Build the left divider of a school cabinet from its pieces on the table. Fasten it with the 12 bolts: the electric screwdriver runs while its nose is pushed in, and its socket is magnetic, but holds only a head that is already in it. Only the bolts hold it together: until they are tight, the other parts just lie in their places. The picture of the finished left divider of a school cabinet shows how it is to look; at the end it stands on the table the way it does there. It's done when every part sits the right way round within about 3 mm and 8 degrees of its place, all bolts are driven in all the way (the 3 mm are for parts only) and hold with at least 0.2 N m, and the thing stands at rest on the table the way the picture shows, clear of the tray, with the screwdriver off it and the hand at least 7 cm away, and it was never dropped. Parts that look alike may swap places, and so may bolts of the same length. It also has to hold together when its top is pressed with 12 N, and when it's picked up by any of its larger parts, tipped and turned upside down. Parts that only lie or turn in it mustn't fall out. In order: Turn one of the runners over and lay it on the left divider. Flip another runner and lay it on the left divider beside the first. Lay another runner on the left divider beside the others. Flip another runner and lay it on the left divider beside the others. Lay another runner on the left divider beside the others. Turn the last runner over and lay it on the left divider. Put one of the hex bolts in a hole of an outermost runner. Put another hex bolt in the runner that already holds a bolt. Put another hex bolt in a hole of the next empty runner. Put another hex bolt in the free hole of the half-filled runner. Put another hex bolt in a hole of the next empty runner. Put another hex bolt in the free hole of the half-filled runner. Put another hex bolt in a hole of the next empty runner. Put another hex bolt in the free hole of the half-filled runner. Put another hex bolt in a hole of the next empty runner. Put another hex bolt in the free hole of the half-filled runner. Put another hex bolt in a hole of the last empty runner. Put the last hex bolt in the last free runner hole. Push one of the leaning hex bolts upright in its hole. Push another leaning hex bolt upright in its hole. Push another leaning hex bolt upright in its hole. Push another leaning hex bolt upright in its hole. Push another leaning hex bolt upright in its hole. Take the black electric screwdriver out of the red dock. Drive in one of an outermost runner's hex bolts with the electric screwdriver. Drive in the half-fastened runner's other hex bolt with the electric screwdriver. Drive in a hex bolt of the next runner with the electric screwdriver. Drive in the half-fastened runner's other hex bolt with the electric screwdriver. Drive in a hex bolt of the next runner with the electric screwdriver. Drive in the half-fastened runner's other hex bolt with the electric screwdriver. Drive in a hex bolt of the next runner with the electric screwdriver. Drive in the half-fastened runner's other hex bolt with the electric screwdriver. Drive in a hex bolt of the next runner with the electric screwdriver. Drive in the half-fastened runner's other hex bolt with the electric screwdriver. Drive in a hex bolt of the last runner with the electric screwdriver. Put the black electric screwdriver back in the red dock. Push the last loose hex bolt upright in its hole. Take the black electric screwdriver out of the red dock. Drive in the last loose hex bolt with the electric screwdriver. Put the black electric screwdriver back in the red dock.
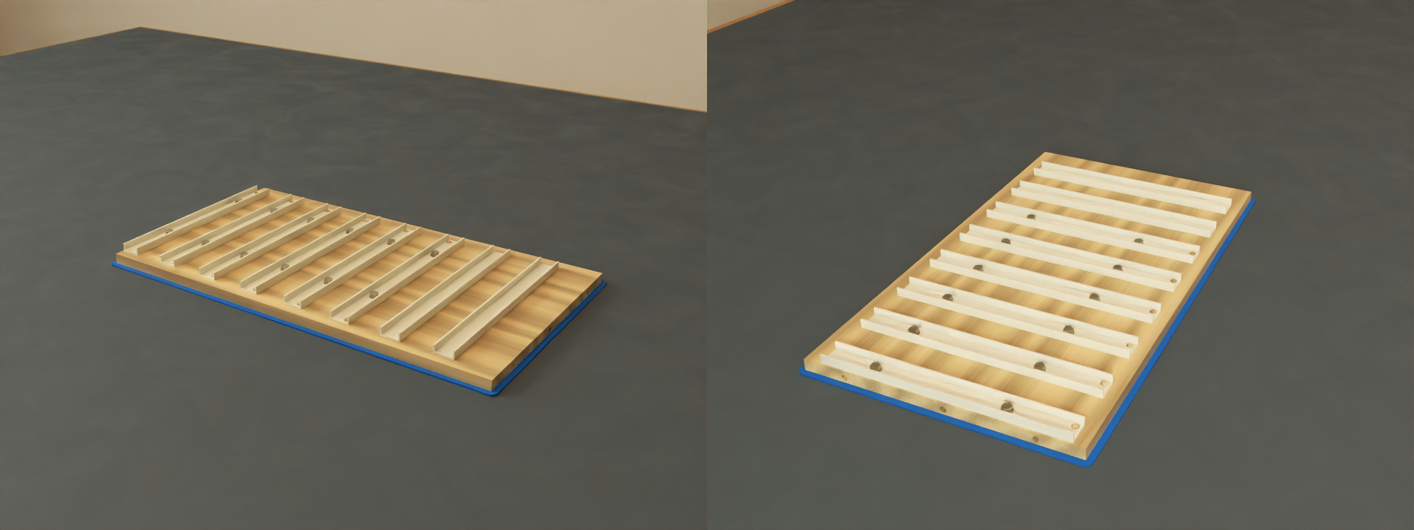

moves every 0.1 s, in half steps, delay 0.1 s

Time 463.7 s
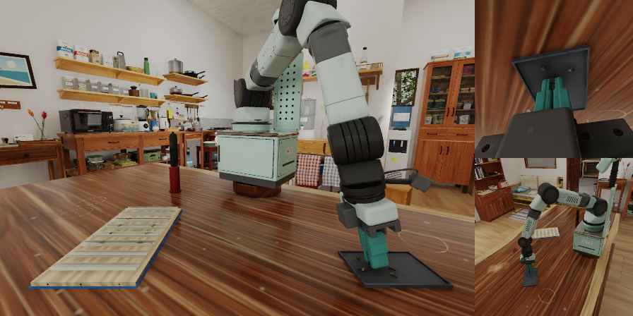C509 R564563339528596502493500600006e537438381

R503500505500452500500
R503500505500450500500
R504500507502450499500
R502500508502450499500
R501498506500454500500
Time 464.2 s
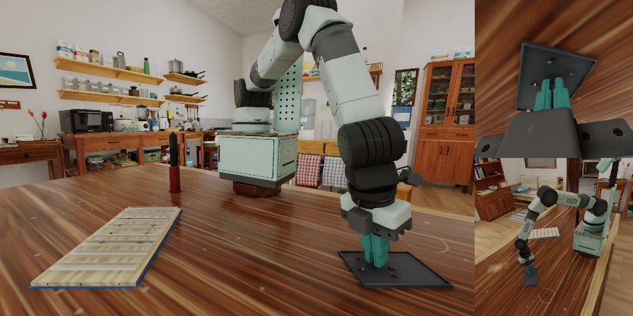C509 R565563341524596515449500586006e537441379

R502498503500454500500
R502502503500462500500
R502506503500474500500
R503508501500488500500
R502508499500496500500
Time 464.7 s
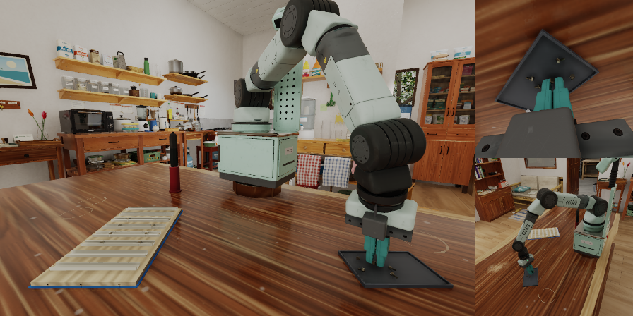C509 R565563341519596521426500567006e538444379

R501506502
R499506503
hold
hold
hold
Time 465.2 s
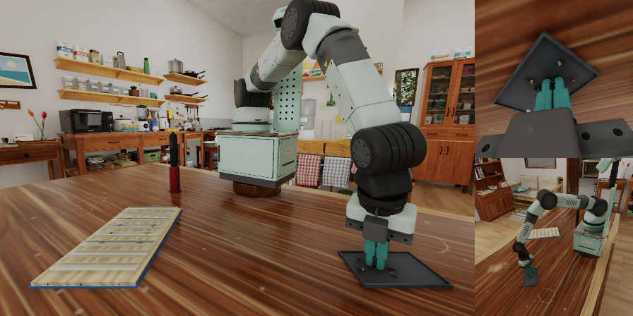C509 R565564342519596521426500567006e538445379

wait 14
R500500500500500500505
hold
hold
hold
R500498500
R500492500
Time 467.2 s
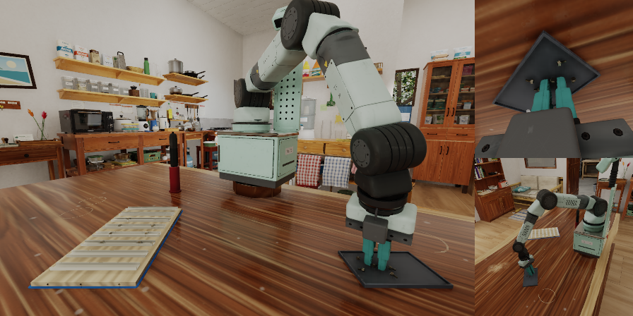C509 R565564342519596521426500567011e538445379

R500486500505502497500
R499480503513510487500
R498478501522516478517
R499480498526520470500
R499484498529522466500
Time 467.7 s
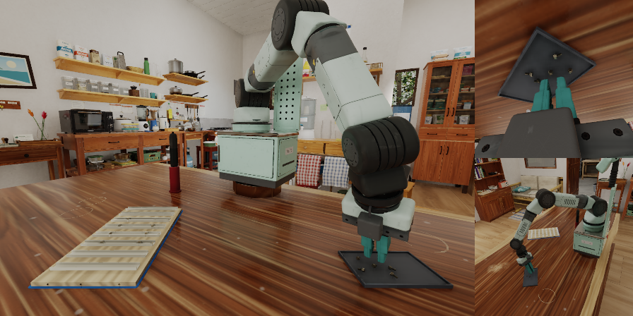C509 R565560342531590530431500573015e532445377

R499490498531524463500
R501494497528524462500
R498496497526524458500
R500496496524524458500
R497500495522522459500
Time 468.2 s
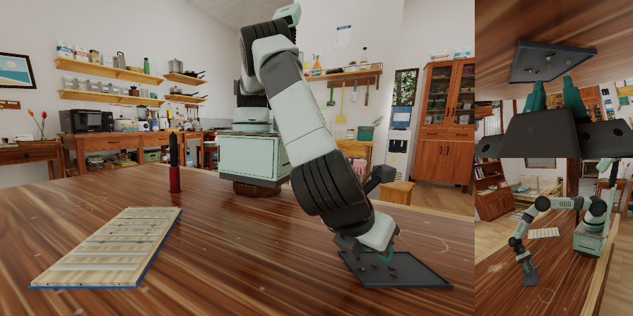C509 R565558341567563540449500586028e513459372

R497502495518520464500
R495506496515516470500
R498508497508512479500
R499508498504506488500
R500506500
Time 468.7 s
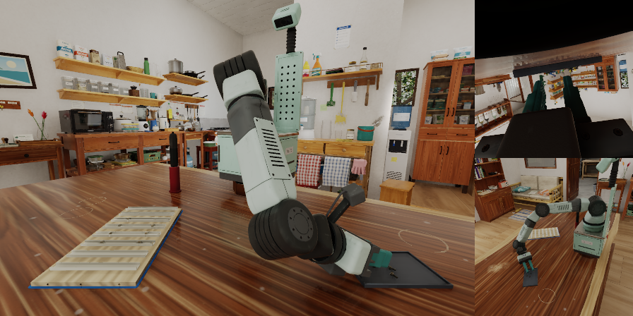C509 R564559340586537535462500593028e500475372

R500504500502502499500
hold
R500500500500500500500
hold
hold
hold
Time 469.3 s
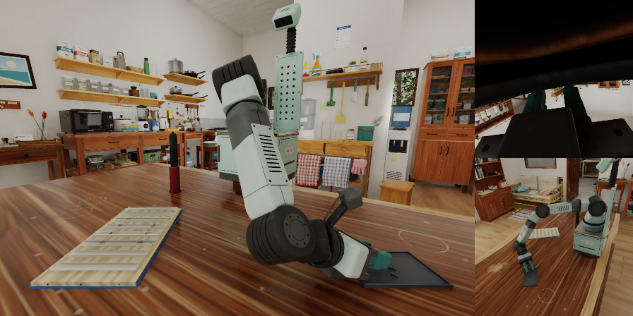C509 R564559340587536535463500593028e499478372

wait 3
R500500500500500500483
R500502500500496500500
R500502500500492500500
R500504500500490500500
R498506501500488500500
R498506501500488500500
